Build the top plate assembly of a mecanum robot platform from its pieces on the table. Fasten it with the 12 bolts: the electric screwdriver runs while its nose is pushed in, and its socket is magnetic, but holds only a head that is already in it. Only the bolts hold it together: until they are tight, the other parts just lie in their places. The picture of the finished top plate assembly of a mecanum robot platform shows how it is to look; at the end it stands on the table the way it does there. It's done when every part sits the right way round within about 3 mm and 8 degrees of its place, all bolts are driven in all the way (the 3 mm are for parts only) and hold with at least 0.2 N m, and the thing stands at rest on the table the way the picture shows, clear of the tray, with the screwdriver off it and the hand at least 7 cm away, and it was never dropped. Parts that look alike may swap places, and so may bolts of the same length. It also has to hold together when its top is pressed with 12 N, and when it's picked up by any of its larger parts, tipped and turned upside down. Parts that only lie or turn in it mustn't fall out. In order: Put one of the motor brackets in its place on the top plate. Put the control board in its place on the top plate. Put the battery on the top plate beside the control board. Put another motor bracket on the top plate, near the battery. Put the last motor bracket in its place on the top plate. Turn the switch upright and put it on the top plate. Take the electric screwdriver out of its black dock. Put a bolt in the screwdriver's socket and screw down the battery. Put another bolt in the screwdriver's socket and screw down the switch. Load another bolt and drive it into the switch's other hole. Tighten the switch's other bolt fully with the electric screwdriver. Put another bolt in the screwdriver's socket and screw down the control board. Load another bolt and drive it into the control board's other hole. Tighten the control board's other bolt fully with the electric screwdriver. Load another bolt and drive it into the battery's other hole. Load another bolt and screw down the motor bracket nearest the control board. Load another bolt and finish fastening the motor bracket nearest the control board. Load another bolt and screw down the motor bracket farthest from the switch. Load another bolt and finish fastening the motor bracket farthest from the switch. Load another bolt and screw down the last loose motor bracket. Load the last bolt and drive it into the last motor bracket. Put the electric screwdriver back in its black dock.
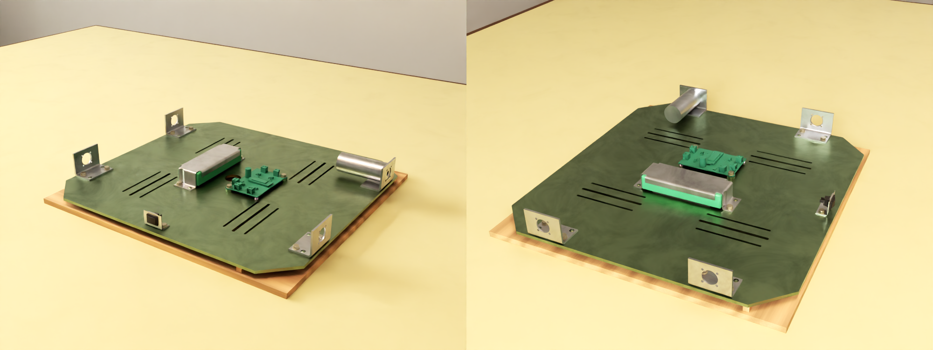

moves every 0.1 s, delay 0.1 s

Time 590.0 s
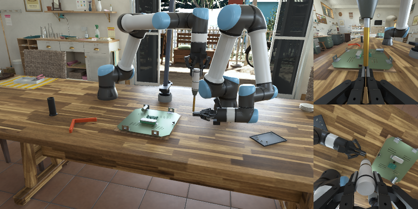C522 R550574533499600499403499477035 L553628531404511525525500597001

R498499500500483500500 L501499500499500494500
R499500499501485500500 L501499500499500494500
R499500500501489500500 L501499500498500494500
R499500501500492500500 L501499500498500495500
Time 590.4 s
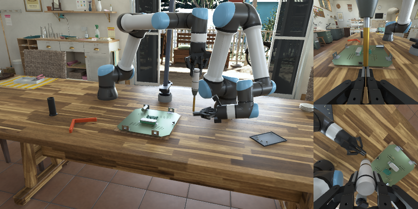C522 R550574533500600499409499458035 L553627531405519524525500597001

R499500501500496500500 L500499500499501497500
hold
R500500500 L500499500500500499500
hold
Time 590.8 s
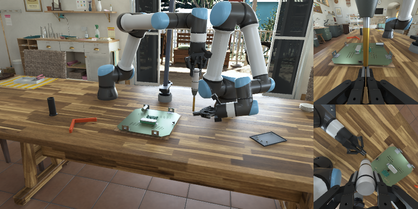C522 R550574533500600499412499453035 L553627531406524525525500597001

hold
hold
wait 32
L500500500500500500514
L500500500500500500512
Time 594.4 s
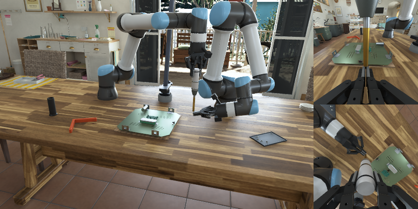C522 R550574533500600499412499453035 L553627531406524525525500597002

hold
hold
hold
hold
R500497500 L501500500
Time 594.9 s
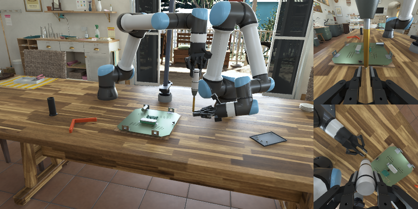C522 R550575533500600499412499453035 L553627531406524525525500597018

R500493500 L503499499
R497491503 L508498497499501500482
R491493512 L516497494496502499500
R483497522 L522498492493504498500
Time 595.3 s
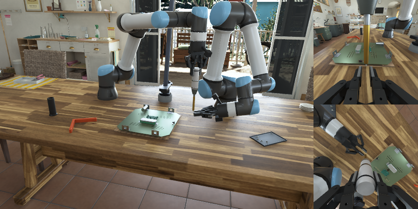C522 R549573533500600499412500453035 L555627531406524525526501597007

R476501531499499500500 L523500490488507496500
R471506537 L522502489485509495500
R470507538 L523502488485509494500
R471507538 L524502487485509494500
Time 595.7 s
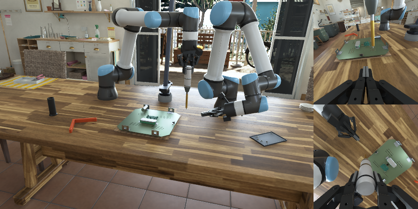C522 R540574545500600498412499452035 L565626527410533528534515593000

R473507538 L524502487485510494500
R475507535 L523503487485510493500
R477507531 L523504488485510493500
R481506527 L524503488485510493500
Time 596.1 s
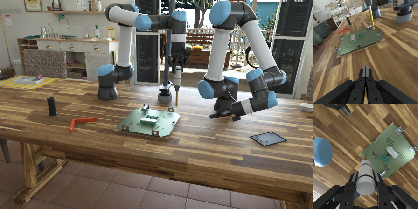C522 R528578561500600498412499452035 L575627521418548531548530582000

R486505519 L524503488486510493500
R491504512 L525502486486510492500
R496505505 L525502486486510491500
R500505502 L526502486486511491500
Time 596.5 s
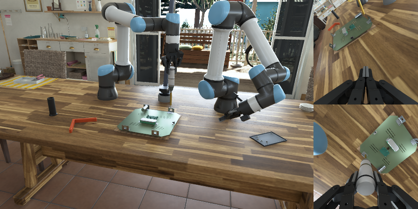C522 R521581570500600498412499452035 L586629516428562531563541566000

R501503500 L525502487487511491500
R501501500 L525502487487511491500
R500500500 L525502487488510491500
L525503486488511490500
